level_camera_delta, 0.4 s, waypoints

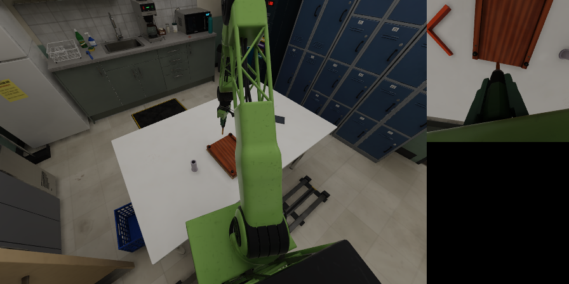R 69 740 792, 0 100 1, -47 1 -88, 27. Base. Head -19 50. Camera 964, 0 77 64, 100 0 0

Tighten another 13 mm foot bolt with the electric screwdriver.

R570515545499503500473 B500500500 E501500
